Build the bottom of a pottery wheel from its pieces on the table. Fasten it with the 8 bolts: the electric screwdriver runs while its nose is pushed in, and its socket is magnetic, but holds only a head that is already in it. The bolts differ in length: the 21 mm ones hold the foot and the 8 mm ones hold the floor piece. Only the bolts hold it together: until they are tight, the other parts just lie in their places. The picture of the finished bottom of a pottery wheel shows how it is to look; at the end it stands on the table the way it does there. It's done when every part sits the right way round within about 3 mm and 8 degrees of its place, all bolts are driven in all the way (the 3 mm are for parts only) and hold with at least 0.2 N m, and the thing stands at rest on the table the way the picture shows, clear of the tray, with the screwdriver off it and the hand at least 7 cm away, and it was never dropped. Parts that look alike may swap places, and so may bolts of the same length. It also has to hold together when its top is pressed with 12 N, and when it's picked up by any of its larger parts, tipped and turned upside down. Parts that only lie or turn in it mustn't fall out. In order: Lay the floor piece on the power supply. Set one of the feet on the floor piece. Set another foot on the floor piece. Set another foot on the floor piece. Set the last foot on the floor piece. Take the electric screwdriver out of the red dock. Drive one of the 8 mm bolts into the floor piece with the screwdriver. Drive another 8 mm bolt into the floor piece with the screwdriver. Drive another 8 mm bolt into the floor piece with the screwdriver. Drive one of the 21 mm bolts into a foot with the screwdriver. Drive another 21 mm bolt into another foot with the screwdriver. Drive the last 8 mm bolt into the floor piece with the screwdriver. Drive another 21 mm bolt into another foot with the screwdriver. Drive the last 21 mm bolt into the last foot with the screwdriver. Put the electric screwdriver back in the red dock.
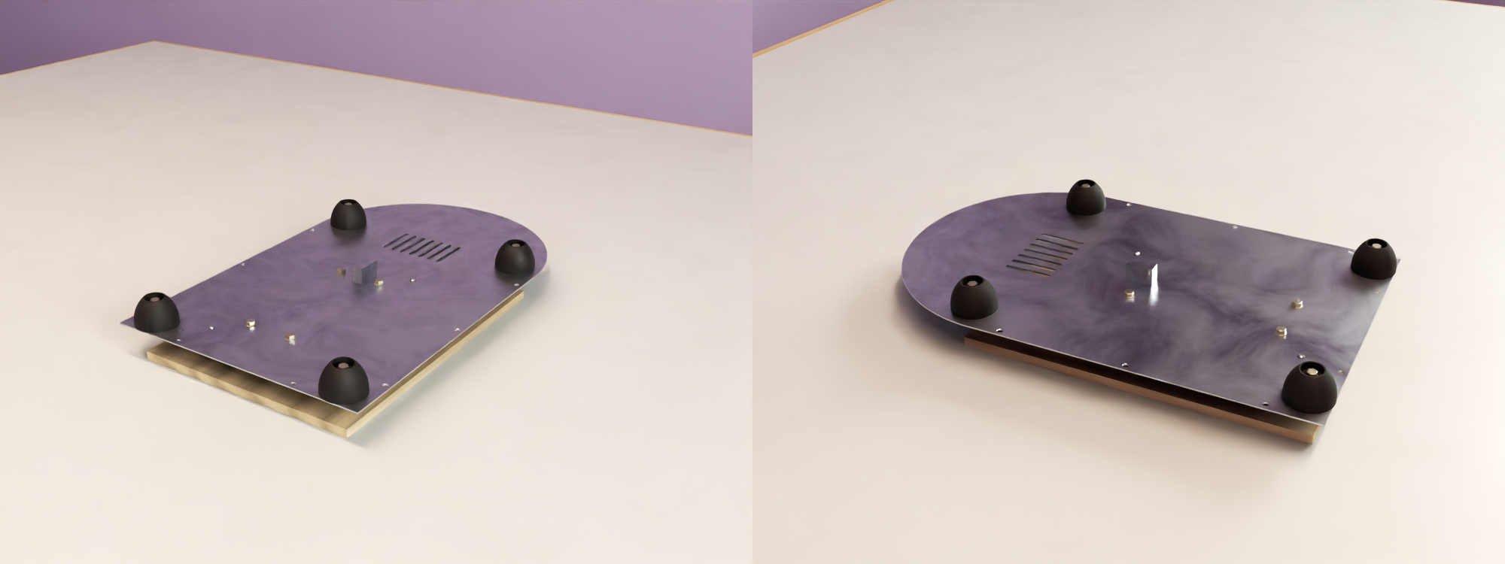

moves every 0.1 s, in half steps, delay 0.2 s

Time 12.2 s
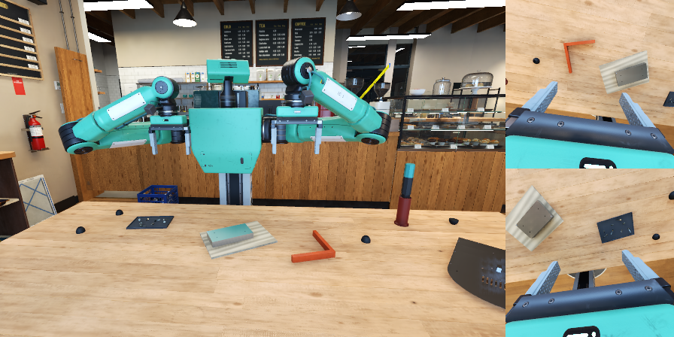C514 R430538462500600500400500509110e347523469 L531532425500600500400500509110e605517464

R500498502 L500498502
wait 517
R500494502 L499494504
R500484502 L499484504e498486498
R499472504 L500472502e498474498
R499462504 L498460502e498462498
R499456504e500460500 L499454504e498456498
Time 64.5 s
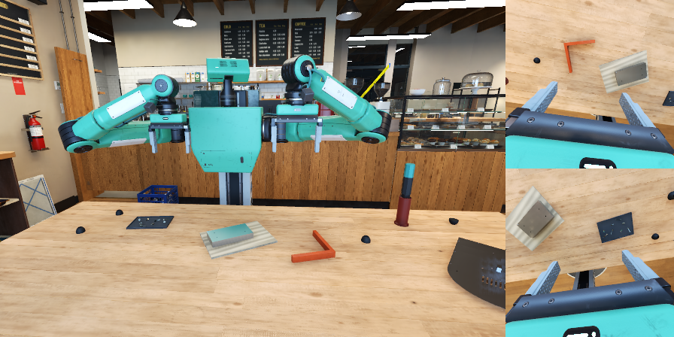C514 R430536461500600500400500509110e347522468 L531529425500600500400500509110e605516464

R498444502e500450500 L500444502e498446498
R500436502e500440500 L500436502e498436498
R500430502e500434500 L498430502e498432498
R500426502e500428500 L499424504e498428498
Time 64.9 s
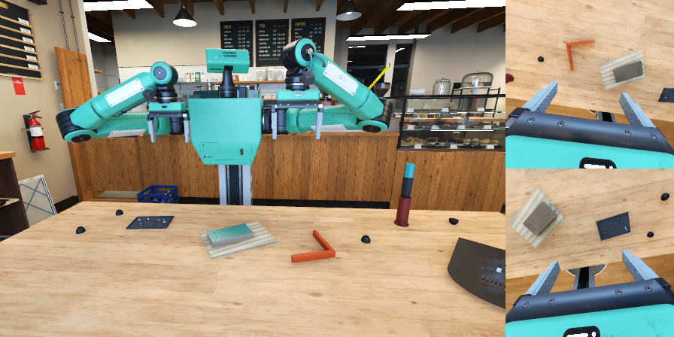C514 R430526462500600500400500509110e347513469 L531519425500600500400500509110e605506464

R499424504e500428500 L499422504e499426496
R500422502e500426500 L500422502e499424496
R500424502e498428500 L498426502e499426494
R500430502e498432498 L498428502e502430492
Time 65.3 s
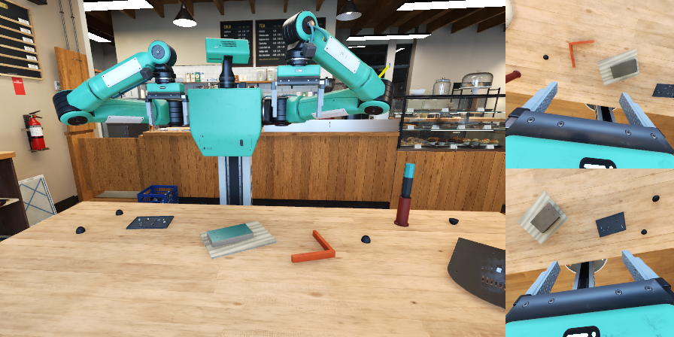C514 R430510462500600500400500509110e347498469 L531504425500600500400500509110e605491465

R497436504e498438498 L499434504e502434492
R497440504e499444496 L499440504e504440491
R500450502e499452496 L500450502e504450491
R500458502e499460494 L500458502e504458489
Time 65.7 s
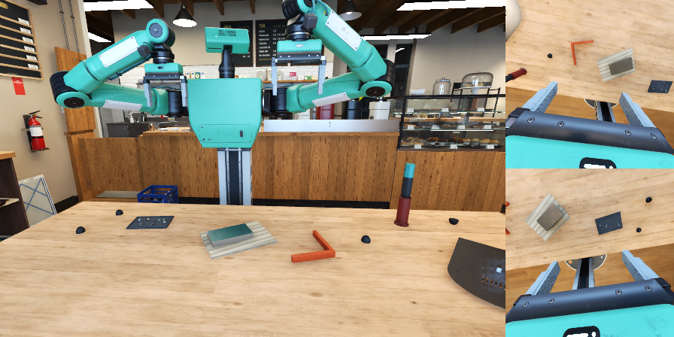C514 R430495462500600500400500509110e347480469 L531488425500600500400500509110e604474465

R500470502 L500470502e504468489
R500482502 L500480502e504480491
R499492504e499496496
Le502500492
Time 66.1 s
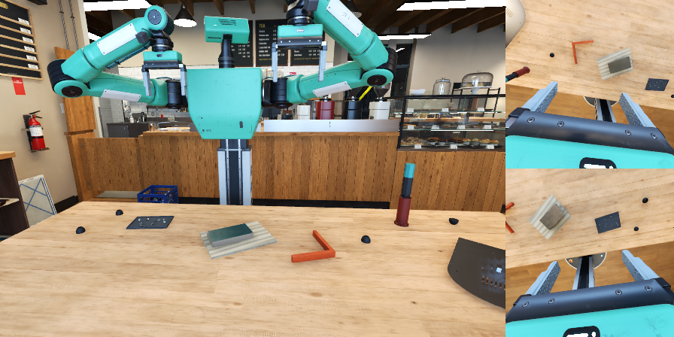C514 R430489461500600500400500509110e347474469 L531482425500600500400500509110e604468465

Re501508496
L499500504
hold
hold
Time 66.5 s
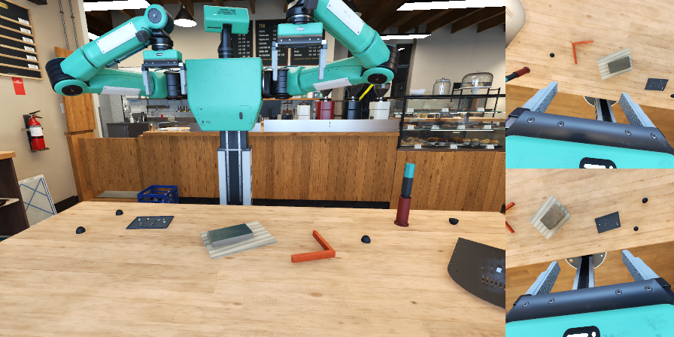C514 R430488462500600500400500509110e346473469 L531482425500600500400500509110e605466465

hold
hold
hold
hold
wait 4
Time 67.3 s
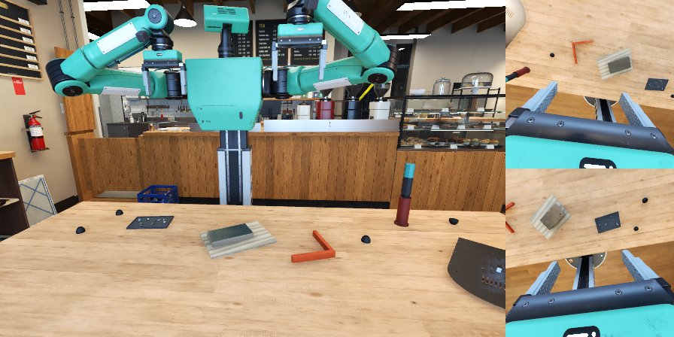C514 R430488462500600500400500509110e347474469 L531482425500600500400500509110e605466465

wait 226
B501501500
B504509500
B510522500
B517536500
B523546500
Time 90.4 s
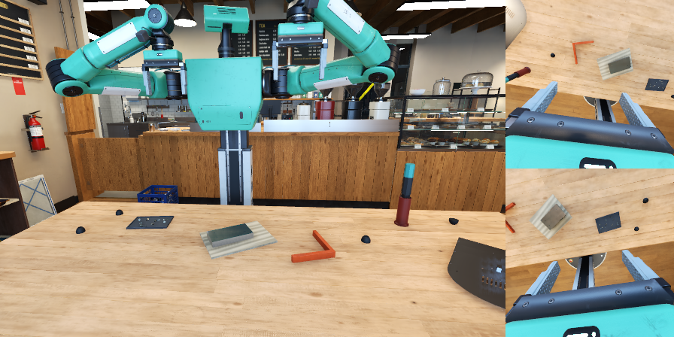C514 R431488461500600500400501509110e348473468 L532481424501600500400501509110e607466464

B525552500
B525552499
B522546499
B517536500
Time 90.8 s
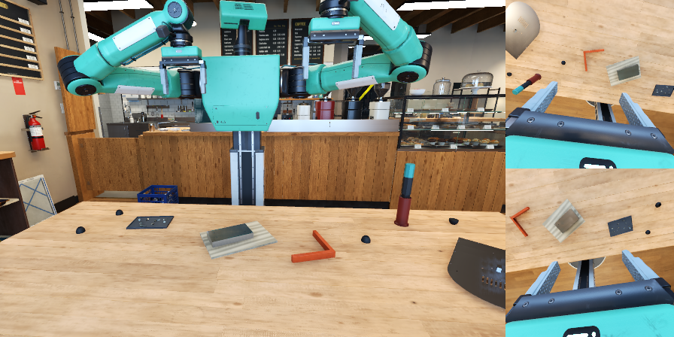C514 R451488449500600500400500509110e365474458 L553482412500600500400500509110e623466454

B510522500
hold
hold
hold
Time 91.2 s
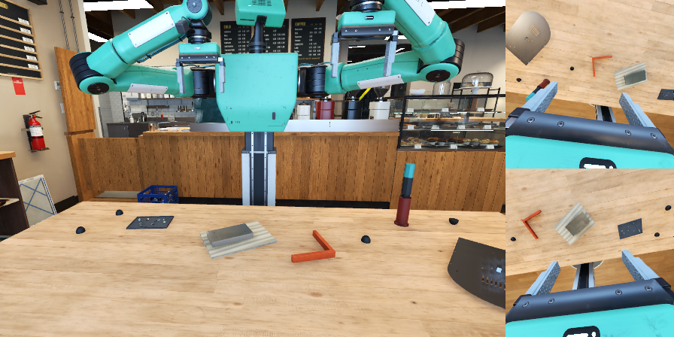C514 R463488442500600500400500509110e379473450 L565482405500600500400500509110e638466445

hold
hold
hold
hold
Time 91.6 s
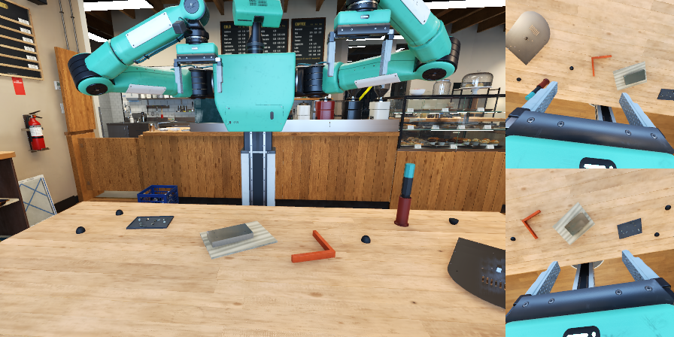C514 R462488443500600500400500510110e379473449 L563481405500600500400500509110e638466445

hold
hold
hold
hold
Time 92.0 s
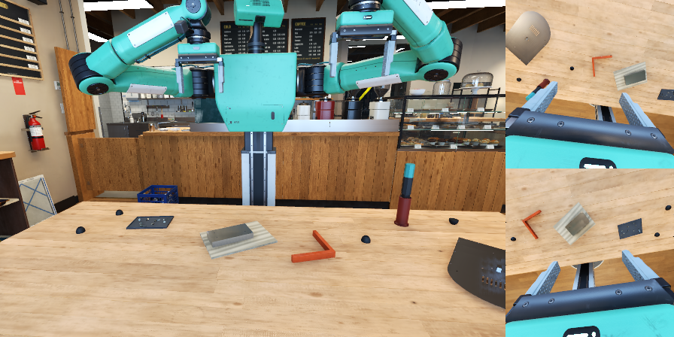C514 R462488442500600500400500510110e379473449 L564482405500600500400500509110e638466445

hold
hold
hold
hold
hold
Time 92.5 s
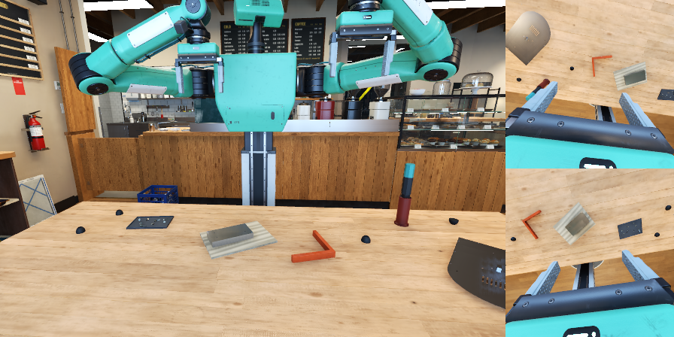C514 R462488442500600500400500510110e379473449 L564482405500600500400500509110e638466445

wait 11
L500498502500500500460
R497500504 L504504503500502500460
R493504505e488492510 L512512502500502500460e510498510
R487510503e478490518 L527528499500506500460e525494528
R481514504e472492525 L543544499500508500460e538492543
R474522507e467496532 L558564497500512500479
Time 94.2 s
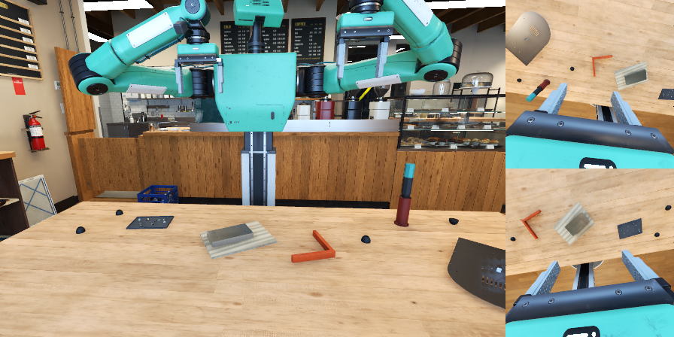C514 R462489442500600500400500509110e378473450 L565483405500600500401500510070e639466446

R468524506e459490541 L567574493498514500500e543522552
R460534504e451488551 L571582490500514500500
R454536503e446478563 L572574488498514500500
R450544506e448484567 L569578490500516500500e529530547
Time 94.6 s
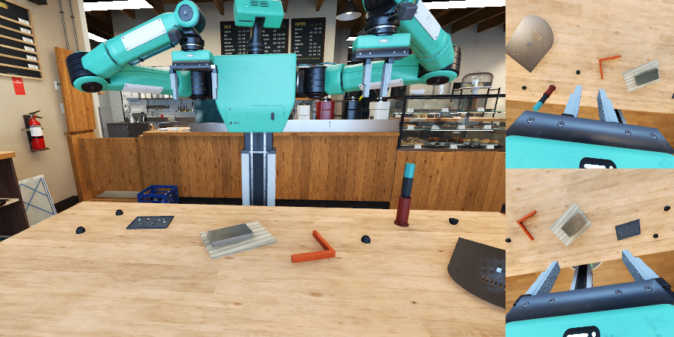C514 R457493443500600500400500510110e371471457 L576496404500600501402500518028e647469456

R448540504 L570572488500516500500
R449538502 L570570488498514500500
R448544504 L571578492498514500500
R450542504e466520554 L569576492500516500500
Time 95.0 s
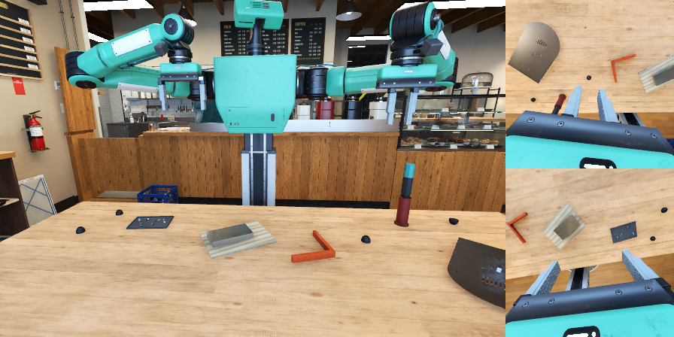C514 R446503443500600500400500509110e359470472 L593514400500600501405500530028e656475469

R452542505 L567576491500516500500
R450542506 L568576489498514500500
R448542506 L572576488498514500500
R447542510 L573576490498514498500e507506518
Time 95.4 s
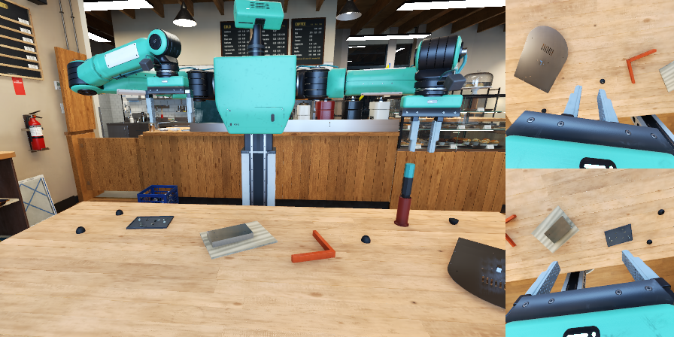C514 R437511443500600500400500509110e353473481 L606528398500600501408499539028e659478475

R451542512 L571574494500516498500
R450542516 L573574494500516500500
R451542521 L573576492498514500500
R454538523 L569576490498514500500
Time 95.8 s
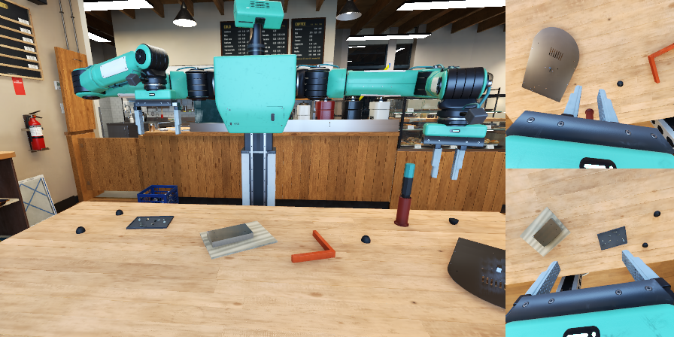C514 R426520445500600500400500509110e348477494 L621545396500600501413500549028e660480480

R456538528 L568576487498514500500
R457538532 L570576488498516500500
R460538535 L572576488498516500500
R464534536 L573576490500514498500
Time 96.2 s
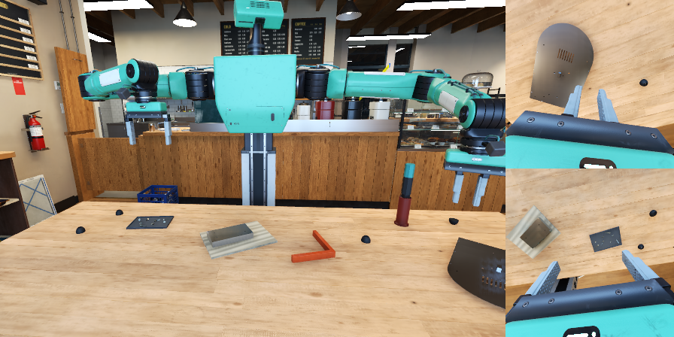C514 R415530450500600500400500509110e344478511 L638563393500600500419500559028e660484480

R468528536 L571578490500514498500
R473522531e498486549 L565574491498514500500
R480516527 L559564492498512500500
R486512520 L546546495498510500500
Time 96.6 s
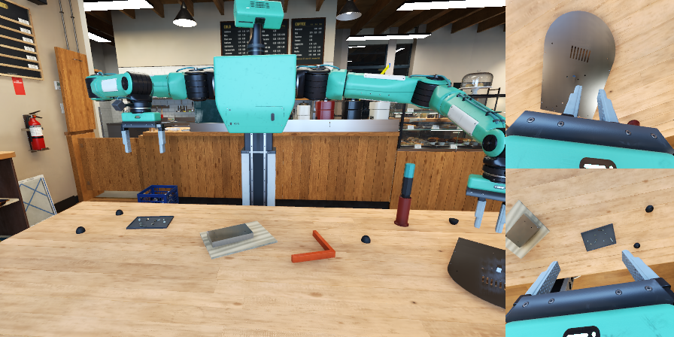C514 R408537457500600500400500509110e342477524 L653580391500600501426499568028e658489476

R491508514 L527530497
R494502507 L514512501
hold
hold
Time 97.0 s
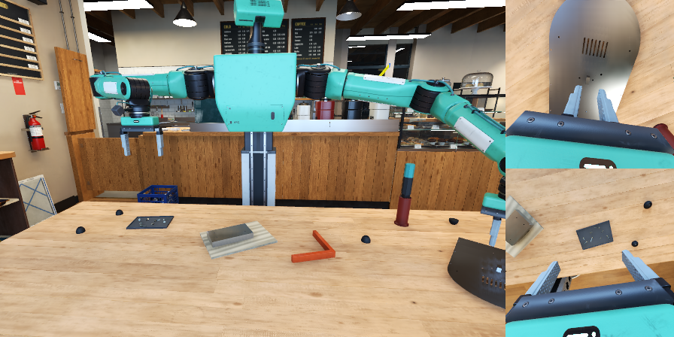C514 R406539460500600500400500509110e342476528 L661589390500600500430499572028e656492473

hold
hold
L498498502500502500500
hold
hold
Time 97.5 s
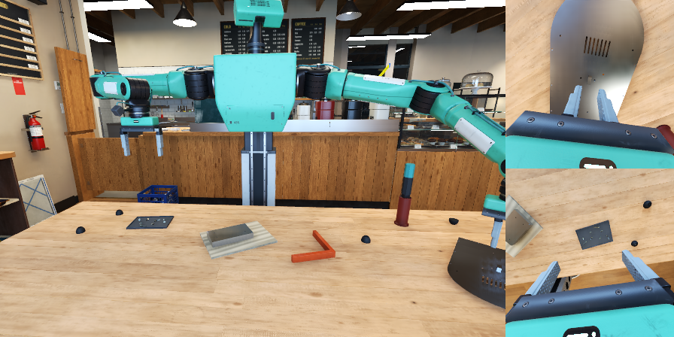C514 R406539460500600500400500509110e342476528 L662589390500600500430500572028e656492473

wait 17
L500500502
L500508502
L500520502
L500536502
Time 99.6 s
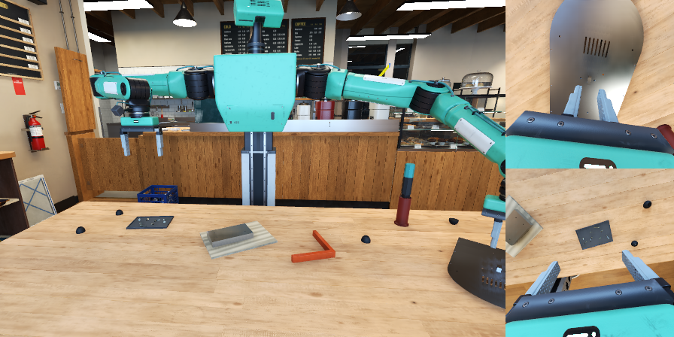C514 R406539460500600500400500509110e342476528 L662590390500600500431500572028e656492473

L500546502
L498548500
L498540502
L500528502
